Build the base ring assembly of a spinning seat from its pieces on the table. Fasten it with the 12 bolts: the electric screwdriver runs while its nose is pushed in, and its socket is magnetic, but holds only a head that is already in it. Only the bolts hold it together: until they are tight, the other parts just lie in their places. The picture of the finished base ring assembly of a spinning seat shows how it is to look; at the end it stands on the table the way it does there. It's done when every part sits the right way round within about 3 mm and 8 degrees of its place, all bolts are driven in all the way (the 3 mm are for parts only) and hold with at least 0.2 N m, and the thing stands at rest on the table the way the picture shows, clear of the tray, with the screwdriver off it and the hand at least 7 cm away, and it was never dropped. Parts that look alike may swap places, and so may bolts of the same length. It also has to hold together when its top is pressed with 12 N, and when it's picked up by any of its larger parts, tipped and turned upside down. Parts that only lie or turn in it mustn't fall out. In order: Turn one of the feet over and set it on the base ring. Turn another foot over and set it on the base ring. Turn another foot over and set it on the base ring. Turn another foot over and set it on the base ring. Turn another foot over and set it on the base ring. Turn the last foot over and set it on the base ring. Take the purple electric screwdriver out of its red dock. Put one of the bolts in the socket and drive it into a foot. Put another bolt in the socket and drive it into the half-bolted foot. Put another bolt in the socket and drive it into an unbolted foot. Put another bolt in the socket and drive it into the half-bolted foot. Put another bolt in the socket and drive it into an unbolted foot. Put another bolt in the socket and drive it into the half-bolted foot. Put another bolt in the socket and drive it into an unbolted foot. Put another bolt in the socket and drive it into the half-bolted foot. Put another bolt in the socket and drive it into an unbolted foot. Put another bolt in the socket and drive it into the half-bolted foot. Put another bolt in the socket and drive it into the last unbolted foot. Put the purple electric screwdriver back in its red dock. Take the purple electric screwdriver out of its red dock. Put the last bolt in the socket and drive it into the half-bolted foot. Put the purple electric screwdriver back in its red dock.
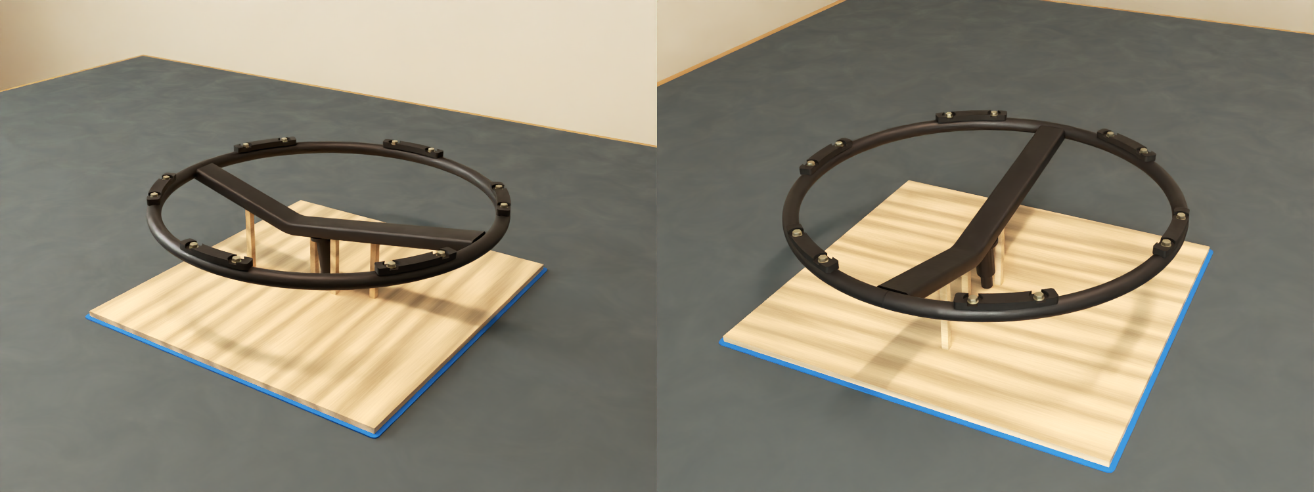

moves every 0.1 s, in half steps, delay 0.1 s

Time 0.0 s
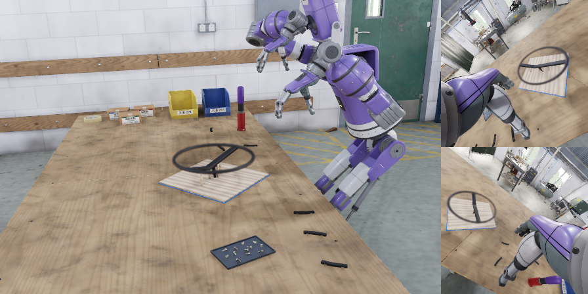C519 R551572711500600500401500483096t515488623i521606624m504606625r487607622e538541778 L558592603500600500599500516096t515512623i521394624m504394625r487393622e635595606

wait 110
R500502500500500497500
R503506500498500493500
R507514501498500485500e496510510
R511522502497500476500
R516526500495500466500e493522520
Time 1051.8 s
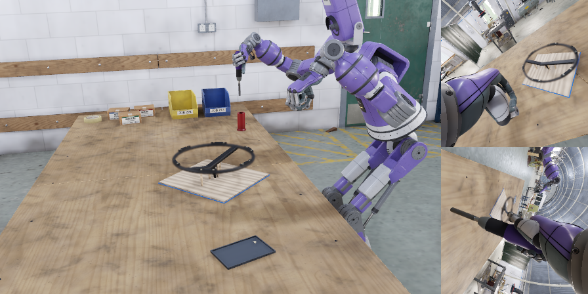C519 R504578789414541471535507407000t565596579i521535581m505528565r489526553e594594834 L561592601500600500596500529000t516459606i520450607m507455563r490457556e640592598

hold
hold
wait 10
R501502498
R501510498
R503524497
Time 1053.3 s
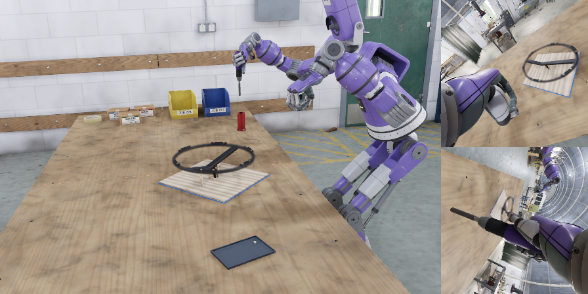C519 R504578789414541471535507407000t565596579i521535581m505528565r489526553e595594834 L561592601500600500596500529000t516459606i520450607m507455563r490457556e640592598

R507544492
R506556490
R505556491500502497500
R504548495
R503536500
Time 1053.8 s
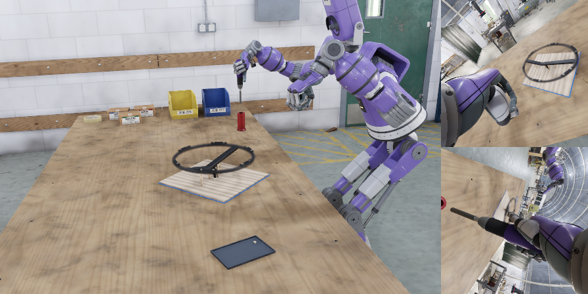C519 R505590787414541471535507406000t565596579i521535581m505528565r489526553e599601834 L561592601500600500596500529000t516459606i520450607m507455563r490457556e640592598

R503524500
hold
hold
hold
hold
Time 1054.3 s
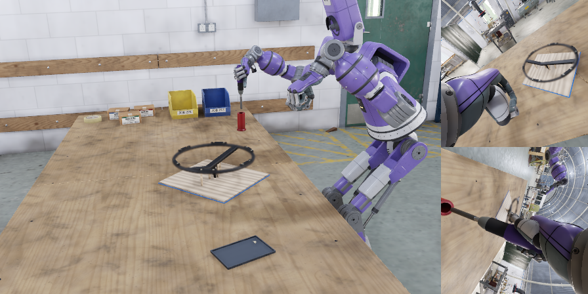C519 R505594787414541471534507406000t565596579i521535581m505528565r489526553e600602834 L561592601500600500596500529000t516459606i520450607m507455563r490457556e640592598

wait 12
R501506498
R501514498502498501500
R503524500
R502532501
R500538500
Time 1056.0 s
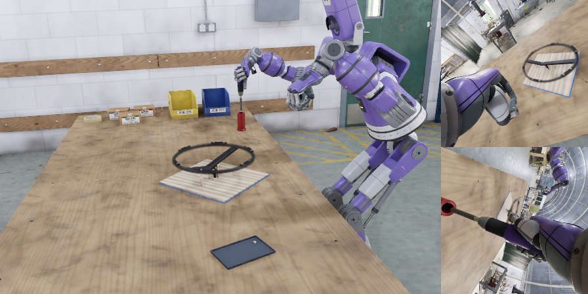C519 R505598787413540471535508407000t565596579i521535581m505528565r489526553e602605833 L561592601500600500596500529000t516459606i520450607m507455563r490457556e640592598

R500540500
R500540500e513514498
R500540500
R498542499
R498542499
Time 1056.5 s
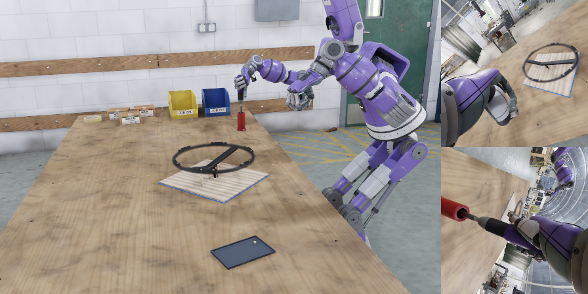C519 R505609787413540471535508407000t565596579i521535581m505528565r489526553e604610832 L561592601500600500596500529000t516459606i520450607m507455563r490457556e640592598

R501540498
R504532498
R503520500
R501508498
hold
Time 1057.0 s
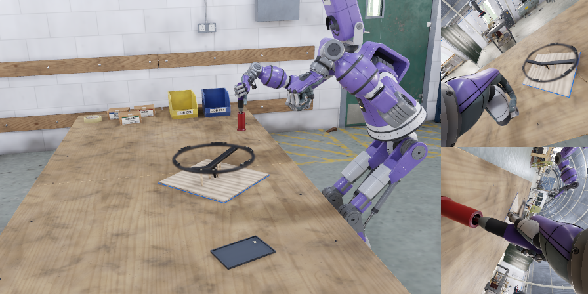C519 R505617787413540471535508407000t565596579i521535581m505528565r489526553e606613830 L561592601500600500596500529000t516459606i520450607m507455563r490457556e640592598

hold
hold
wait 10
R500500500
R499504502
R499506502
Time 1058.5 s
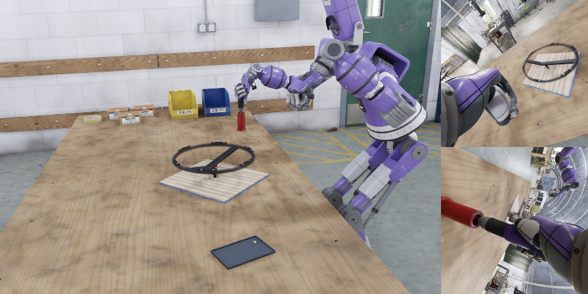C519 R505617787413541471535508407000t565596579i521535581m505528565r489526553e606613830 L561592601500600500596500529000t516459606i520450607m507455563r490457556e640592598

R499508502
R500508500
R501508498
R500506500
R500506500
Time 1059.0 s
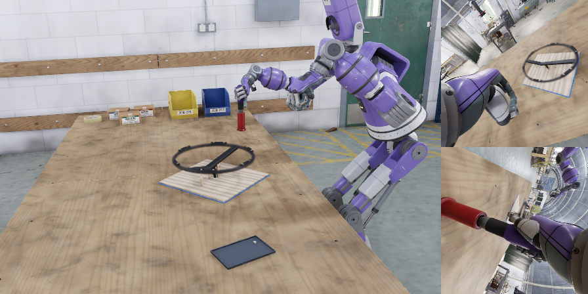C519 R505620787413540471535508407000t565596579i521535581m505528565r489526553e606614830 L561592601500600500596500529000t516459606i520450607m507455563r490457556e640592598

R500506500
R500506500
R500506500i500499493
R500504500
R500504500
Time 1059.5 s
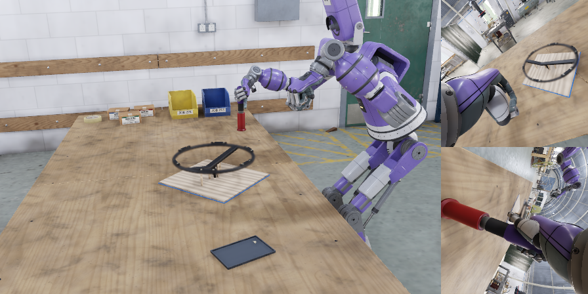C519 R505621787414541471535508407000t565596579i521535581m505528565r489526553e606615829 L561592601500600500596500529000t516459606i520450607m507455563r490457556e640592598

R500504500
R500498500
hold
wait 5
R498500499i500501497m500504499r500503501
Ri501515512m500513522r500509524
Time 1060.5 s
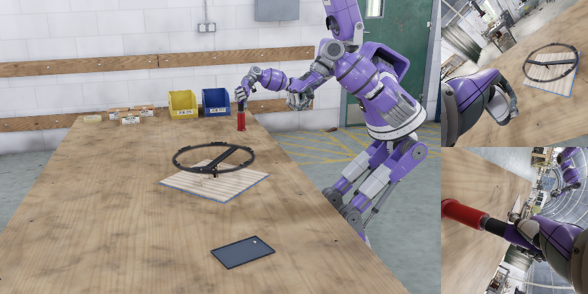C519 R505621787414541471535508407000t565596579i521535581m505528565r489526554e606615829 L561592601500600500596500529000t516459606i520450607m507455563r490457556e640592598

Ri501532522m500537540r500528543
R501502498500500500500i504539520m500547537r499547545
Ri502535510m500545522r498548527
Ri500517503m500524508r498526510
Rm500511503r499510502
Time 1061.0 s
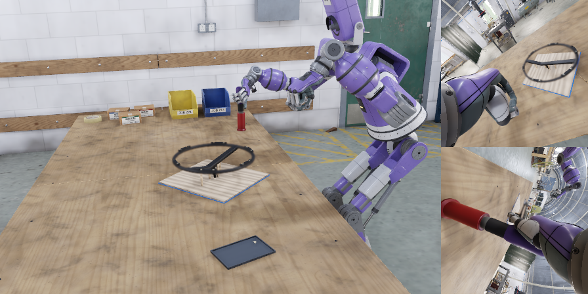C519 R505621787413541471535508407000t565595580i524579604m505579609r487575605e606615829 L561592601500600500596500529000t516459606i520450607m507455563r490457556e640592598

Rm500502501
hold
Rt500501499
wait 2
Rt499500500
hold
R503498500
R510496501
R520492499
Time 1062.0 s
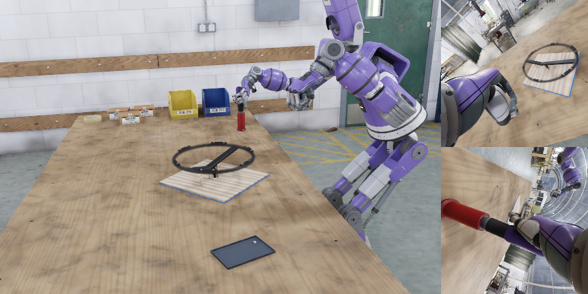C519 R505621787413541471535508407000t564596579i523581605m505584611r487579606e607615830 L561592601500600500596500529000t516459606i520450607m507455563r490457556e640592598

R527488497t501500500
R530488497
R534488498
R546484503
R560478507
